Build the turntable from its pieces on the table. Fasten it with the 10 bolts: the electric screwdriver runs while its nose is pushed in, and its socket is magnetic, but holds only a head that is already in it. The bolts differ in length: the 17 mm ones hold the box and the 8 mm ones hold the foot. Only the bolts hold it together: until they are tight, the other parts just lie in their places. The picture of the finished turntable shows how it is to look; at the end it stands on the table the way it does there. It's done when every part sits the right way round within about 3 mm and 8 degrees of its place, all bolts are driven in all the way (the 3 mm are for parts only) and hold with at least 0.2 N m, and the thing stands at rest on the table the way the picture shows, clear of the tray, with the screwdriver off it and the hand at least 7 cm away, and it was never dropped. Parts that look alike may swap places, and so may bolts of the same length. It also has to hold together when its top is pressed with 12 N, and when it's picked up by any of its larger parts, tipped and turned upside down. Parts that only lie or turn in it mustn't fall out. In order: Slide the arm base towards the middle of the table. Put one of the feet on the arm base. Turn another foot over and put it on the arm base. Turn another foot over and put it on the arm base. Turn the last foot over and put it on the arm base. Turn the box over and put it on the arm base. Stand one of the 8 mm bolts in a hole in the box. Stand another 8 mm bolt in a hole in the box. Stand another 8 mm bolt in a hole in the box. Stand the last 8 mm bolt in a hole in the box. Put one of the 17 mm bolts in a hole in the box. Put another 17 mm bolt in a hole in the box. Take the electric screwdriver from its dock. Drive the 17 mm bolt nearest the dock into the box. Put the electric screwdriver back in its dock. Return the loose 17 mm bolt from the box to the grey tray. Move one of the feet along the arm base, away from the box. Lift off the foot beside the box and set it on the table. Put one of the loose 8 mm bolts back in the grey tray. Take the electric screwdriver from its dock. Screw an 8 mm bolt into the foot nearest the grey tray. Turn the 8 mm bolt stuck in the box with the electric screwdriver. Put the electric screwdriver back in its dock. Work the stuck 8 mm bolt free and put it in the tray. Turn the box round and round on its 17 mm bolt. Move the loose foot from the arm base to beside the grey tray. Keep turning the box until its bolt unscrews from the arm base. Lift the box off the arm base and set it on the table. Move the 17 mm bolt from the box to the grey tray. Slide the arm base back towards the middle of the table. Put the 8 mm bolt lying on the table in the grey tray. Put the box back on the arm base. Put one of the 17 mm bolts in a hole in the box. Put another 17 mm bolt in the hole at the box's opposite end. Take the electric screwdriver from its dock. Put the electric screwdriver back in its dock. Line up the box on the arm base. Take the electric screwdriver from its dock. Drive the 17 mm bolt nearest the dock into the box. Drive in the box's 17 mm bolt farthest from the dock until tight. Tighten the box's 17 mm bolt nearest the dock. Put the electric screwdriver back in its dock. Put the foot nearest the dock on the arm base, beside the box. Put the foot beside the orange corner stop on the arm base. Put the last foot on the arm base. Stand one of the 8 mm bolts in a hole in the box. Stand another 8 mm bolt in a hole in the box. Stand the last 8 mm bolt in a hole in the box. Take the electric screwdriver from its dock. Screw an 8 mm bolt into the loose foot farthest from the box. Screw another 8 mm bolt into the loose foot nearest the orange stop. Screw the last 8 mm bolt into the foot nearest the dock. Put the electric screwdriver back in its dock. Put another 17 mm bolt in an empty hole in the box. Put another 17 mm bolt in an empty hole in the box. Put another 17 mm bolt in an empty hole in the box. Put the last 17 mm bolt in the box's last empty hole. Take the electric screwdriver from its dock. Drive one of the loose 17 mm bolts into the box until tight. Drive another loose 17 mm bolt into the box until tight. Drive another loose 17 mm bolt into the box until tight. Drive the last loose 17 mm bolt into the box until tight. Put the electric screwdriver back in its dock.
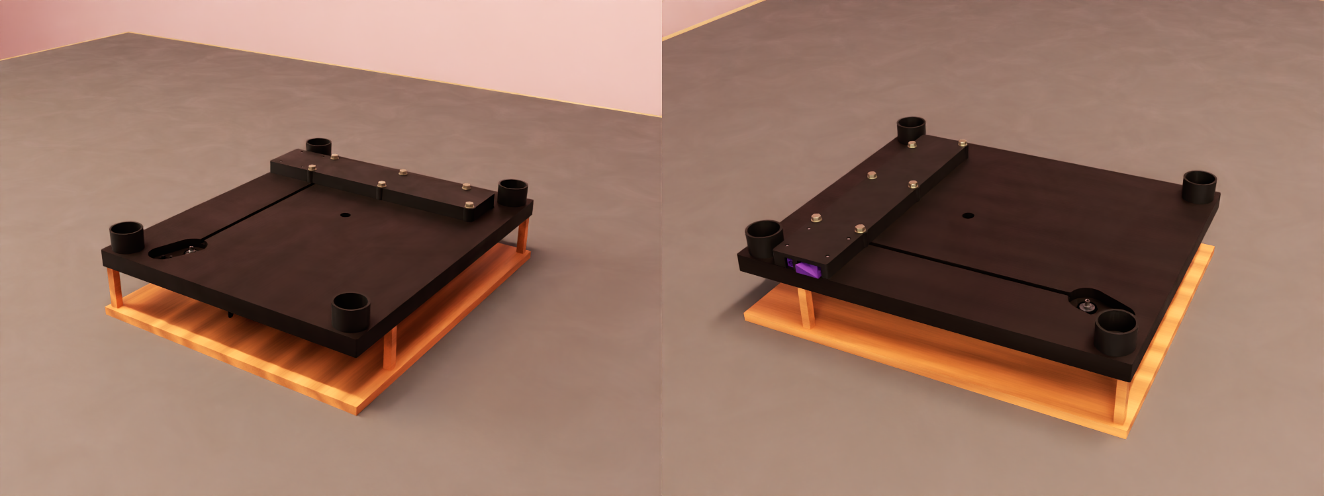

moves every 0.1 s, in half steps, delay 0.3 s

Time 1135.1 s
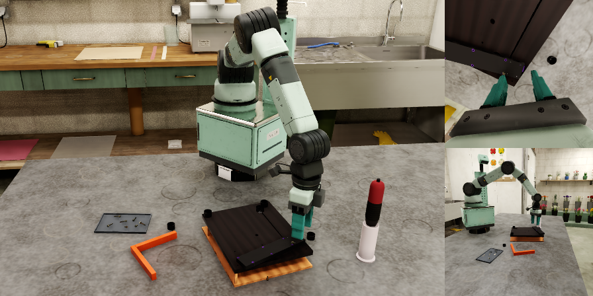C524 R555659476500600501559500581057e528543527

R491500496500578500500
R491500496500576500500
R490500494500576500500
R490500494500578500500
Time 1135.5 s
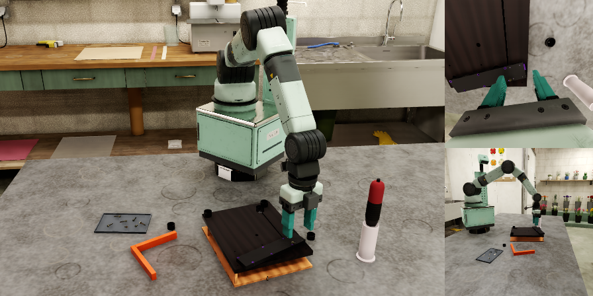C524 R553659475500600500593500537057e533542529

R488502495500578500500
R488502495500578500500
R488502495500576500500
R488502495500576500500
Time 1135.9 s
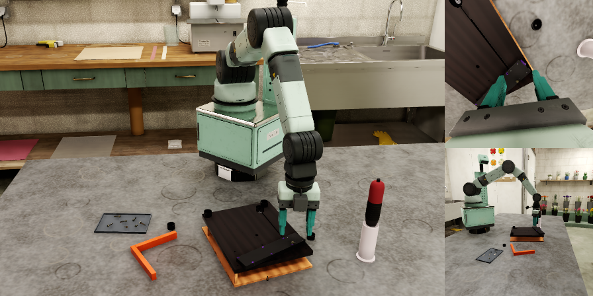C524 R551659474500600500599500483057e537542529

R488506495500570500500
R488514495500562500500
R492514498500542500500
R497508499500520500500
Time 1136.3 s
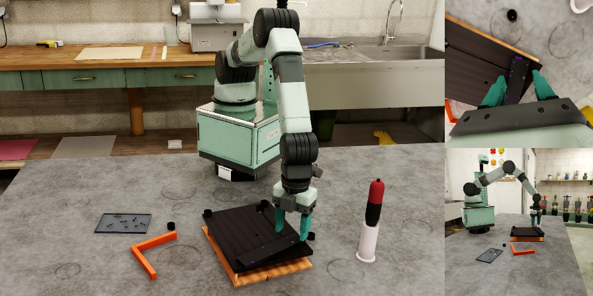C524 R548660473500600501575500434057e540543530

hold
R500500500
hold
hold
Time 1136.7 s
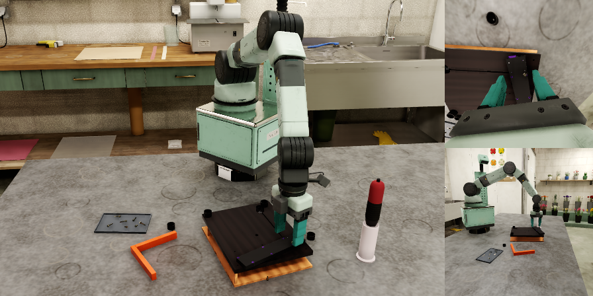C524 R547662473500600501556501417057e542545530

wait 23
R499506498500502500496
R500516496500506500500
R500522496500506500500
R501520497500504500507
R500514500
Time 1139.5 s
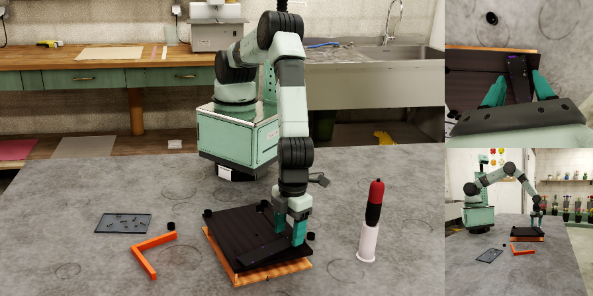C524 R547663472500600501555501416056e542546529

R500510500
R500506500
hold
hold
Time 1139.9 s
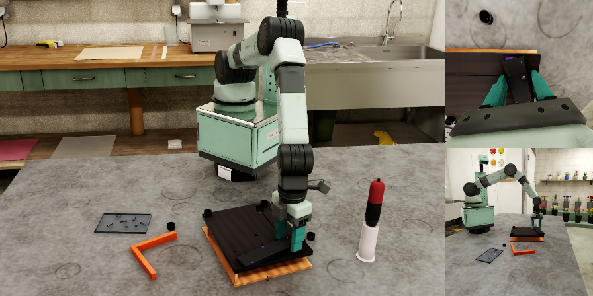C524 R547666472500600501553501415053e542548528

R500500500500500500460
R500500500500500500460
R500500500500500500460
R500500500500500500460
R503500498499500498490
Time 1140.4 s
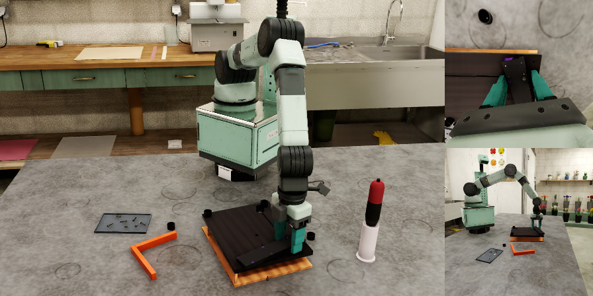C524 R547667472500600501553501415053e542549528

R502500499500500500490
R502500499500500500490
hold
hold
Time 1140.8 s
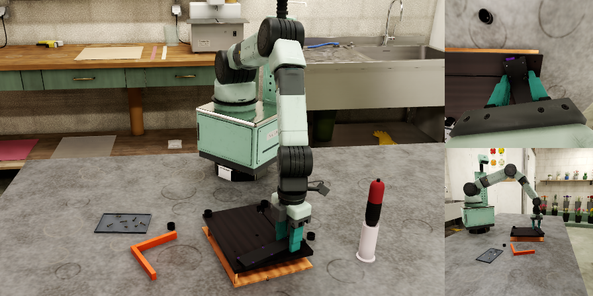C524 R547667472500600501553501415041e542549528

hold
hold
hold
hold
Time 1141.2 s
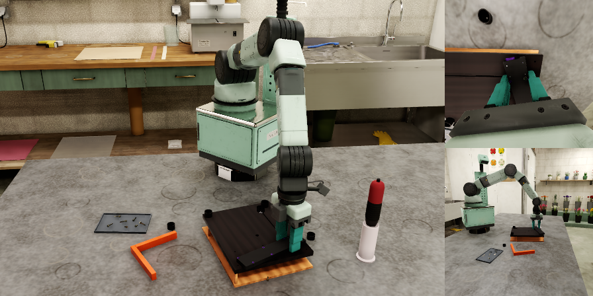C524 R547667472500600501553500415041e542549528

hold
hold
hold
hold
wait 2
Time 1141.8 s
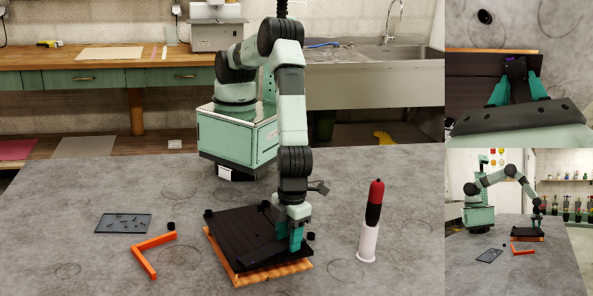C524 R547667472500600500553500415041e542549528

hold
hold
hold
hold
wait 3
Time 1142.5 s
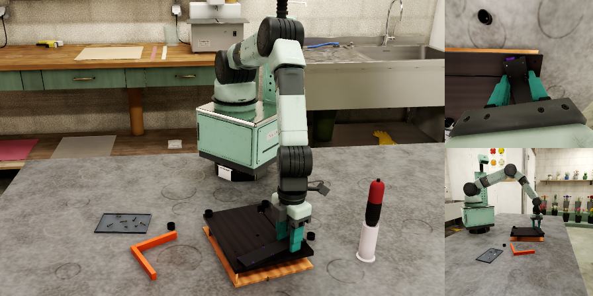C524 R547667472500600500553500415041e542549528

R500498500503496501500
R497498499503490501500
R497498499501488502500
R499498498501484502500
R499498498500484500500
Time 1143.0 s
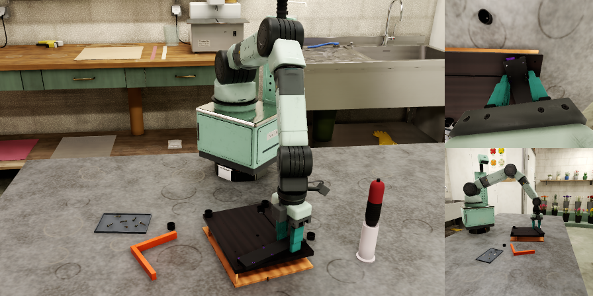C524 R547667472501600501555500417041e542549528

R499498498500484500500
R499498498501484502500
R499498498501484502500
hold
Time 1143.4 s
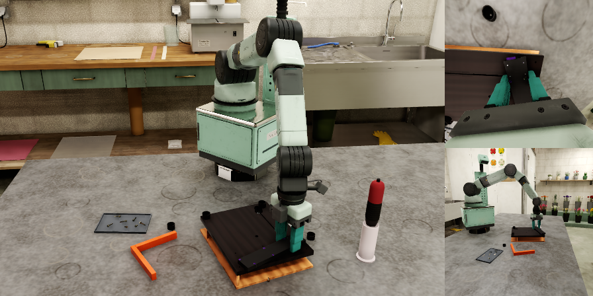C524 R547667472500600500562500422041e541548527

hold
hold
hold
R500498500503498501500
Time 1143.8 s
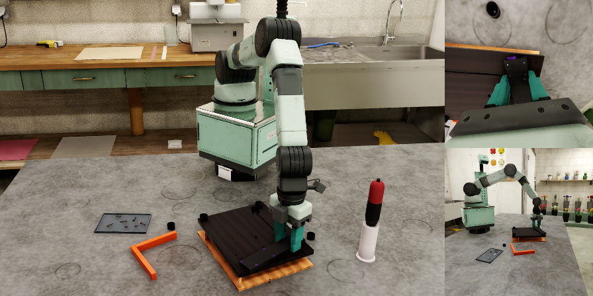C524 R547667472500600500566500425041e540549527

hold
hold
hold
hold
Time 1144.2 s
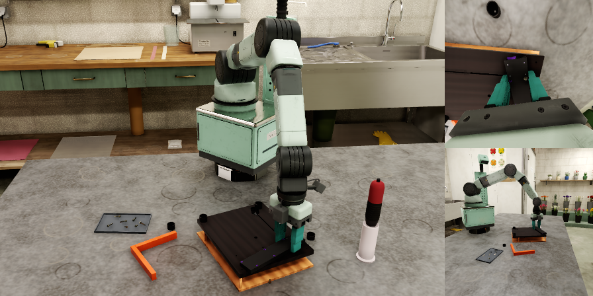C524 R547667472501600500567500425041e540549527

hold
hold
hold
hold
hold
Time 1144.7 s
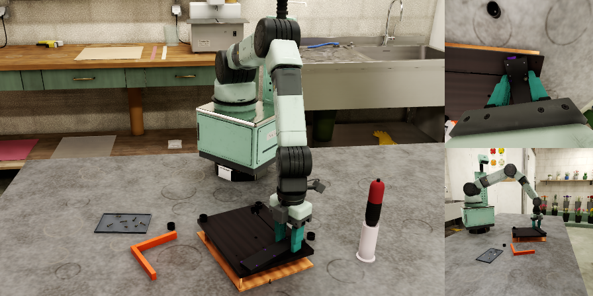C524 R547667472501600500567500425041e540549527

hold
hold
hold
hold
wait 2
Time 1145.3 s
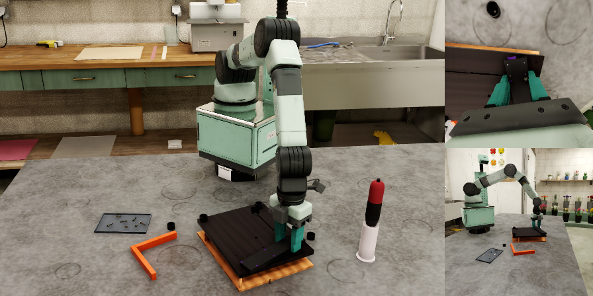C524 R547667472501600500567499426041e540549527

R498498501501498502500
R498498501501494502500
R498498501502490503500
R500498500501486502500
R500498500501484502500
R499498498501484502500
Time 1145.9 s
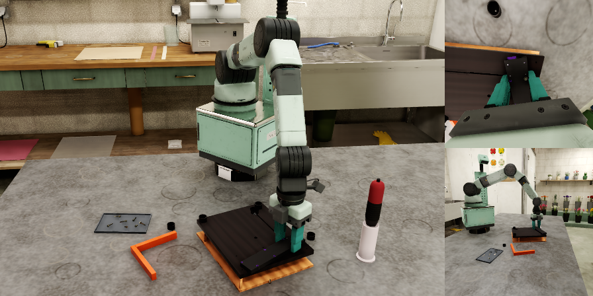C524 R547667472501600500569499427041e539548527

R500498500503486501500
R500498500501486502500
R500498500501486502500
hold
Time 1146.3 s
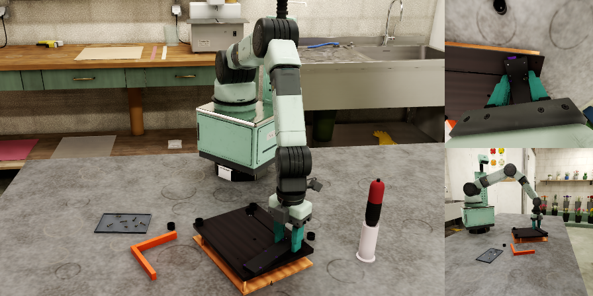C524 R546667471501600500575499434041e538548527

hold
hold
hold
hold
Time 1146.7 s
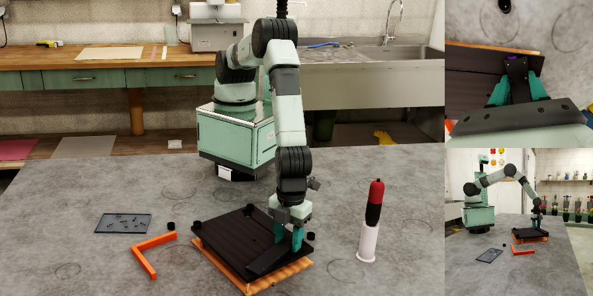C524 R546667471501600500579499438041e538548527

hold
hold
hold
hold
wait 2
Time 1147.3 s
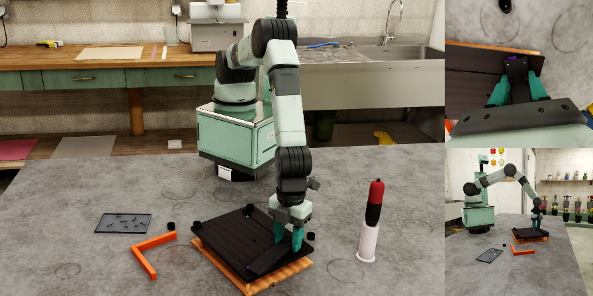C524 R546667471501600500579499438041e538548527

hold
hold
hold
hold
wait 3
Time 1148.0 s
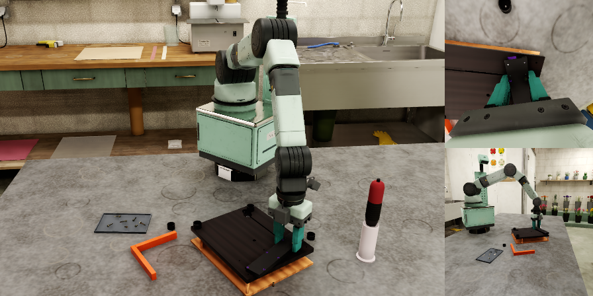C524 R546667471501600500579499438041e538548527

hold
hold
hold
hold
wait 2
